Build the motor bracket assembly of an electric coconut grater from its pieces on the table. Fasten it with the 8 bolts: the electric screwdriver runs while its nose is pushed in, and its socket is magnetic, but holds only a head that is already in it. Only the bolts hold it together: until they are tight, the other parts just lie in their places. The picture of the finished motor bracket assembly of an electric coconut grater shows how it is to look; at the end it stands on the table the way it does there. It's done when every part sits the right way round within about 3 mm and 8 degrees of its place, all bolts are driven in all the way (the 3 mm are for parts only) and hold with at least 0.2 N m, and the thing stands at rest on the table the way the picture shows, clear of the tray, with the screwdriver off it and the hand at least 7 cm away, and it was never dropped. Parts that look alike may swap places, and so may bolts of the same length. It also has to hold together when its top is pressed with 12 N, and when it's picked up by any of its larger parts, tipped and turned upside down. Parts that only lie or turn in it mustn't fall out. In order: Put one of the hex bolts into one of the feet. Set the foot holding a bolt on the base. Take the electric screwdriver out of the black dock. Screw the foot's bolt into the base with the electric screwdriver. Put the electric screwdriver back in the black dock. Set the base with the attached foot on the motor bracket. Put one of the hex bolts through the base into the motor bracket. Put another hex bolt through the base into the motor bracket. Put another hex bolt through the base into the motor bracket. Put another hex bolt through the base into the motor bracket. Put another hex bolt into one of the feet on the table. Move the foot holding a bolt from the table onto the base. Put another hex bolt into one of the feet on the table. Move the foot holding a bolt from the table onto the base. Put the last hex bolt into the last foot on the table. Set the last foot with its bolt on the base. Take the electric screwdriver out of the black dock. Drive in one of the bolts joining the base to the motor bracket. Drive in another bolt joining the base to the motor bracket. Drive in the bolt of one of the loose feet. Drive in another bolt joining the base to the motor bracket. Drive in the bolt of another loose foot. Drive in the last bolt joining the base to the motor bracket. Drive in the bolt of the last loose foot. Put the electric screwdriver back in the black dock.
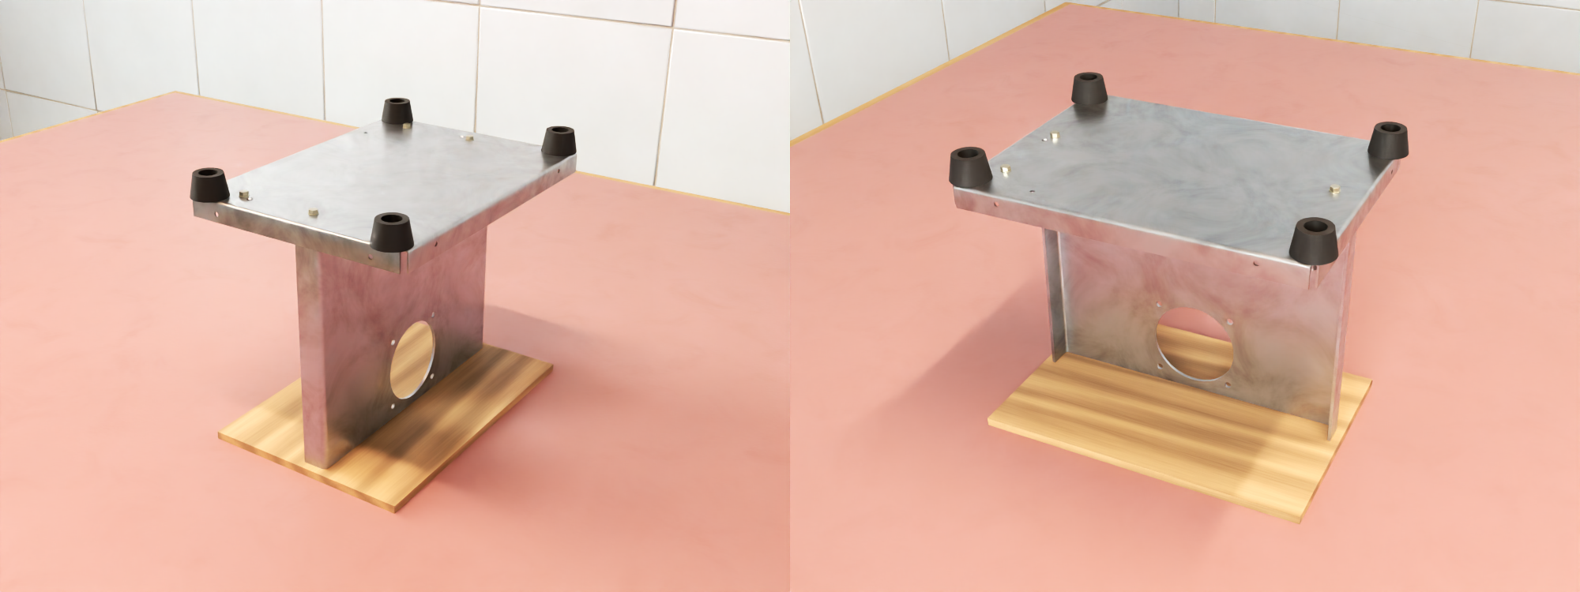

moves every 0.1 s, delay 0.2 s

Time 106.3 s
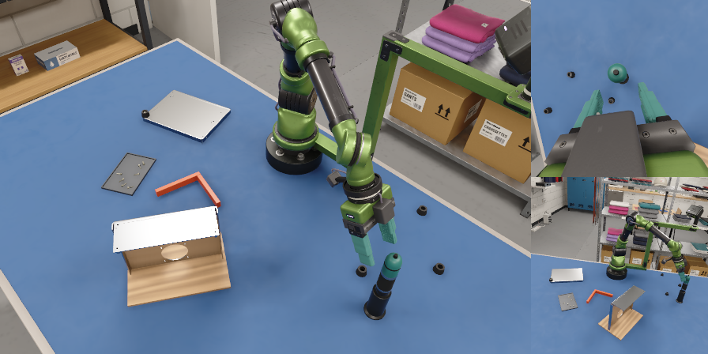C547 R563683364532589469430501429063e517606450

hold
hold
hold
hold
hold
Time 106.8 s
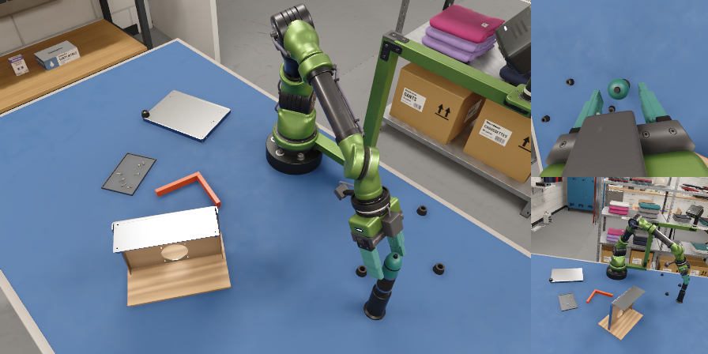C547 R565686362533589468430501429063e517608448

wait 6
R500500500500500500503
R501503499
R503508497500500500495
R505515494
R508520492500500500490
R508519493
R505515495
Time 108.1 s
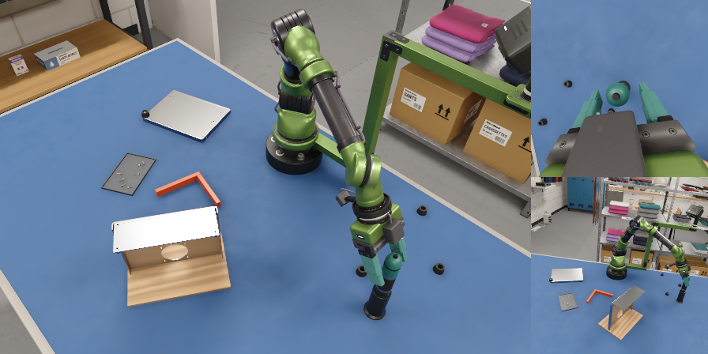C547 R567691360533589468430501429056e517610443

R502508497
hold
R500500499
R500500500500500500460
R500500500500500500460
R500500500500500500460
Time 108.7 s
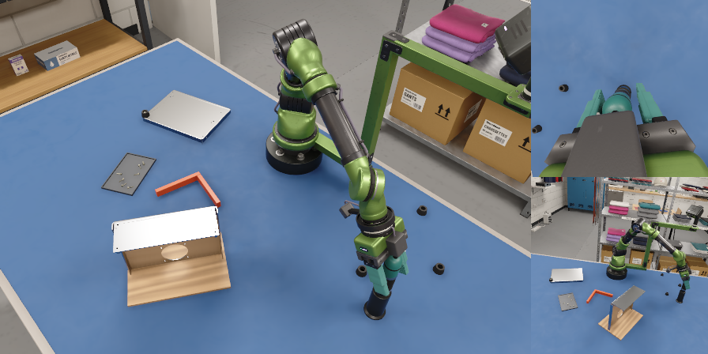C547 R568695358533589468430501429056e518612440

hold
R500500500500500500460
R500500500500500500490
R500500500500500500490
R500500500500500500490
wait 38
R500496500
R499490500
R500476500
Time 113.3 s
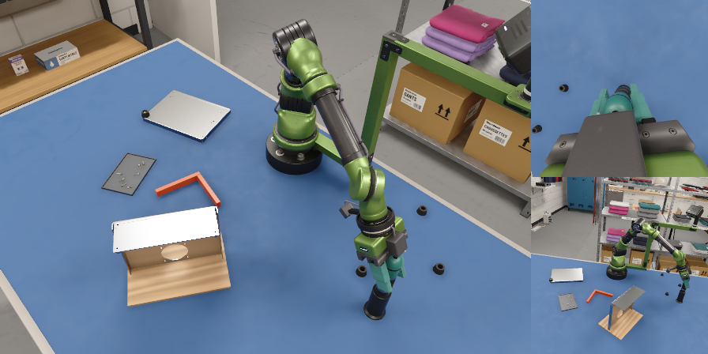C547 R568695358533589468430501429037e518612440

R501462499
R500454500
R498453501500501500500
R492461507500504500500
R486472513499507500500
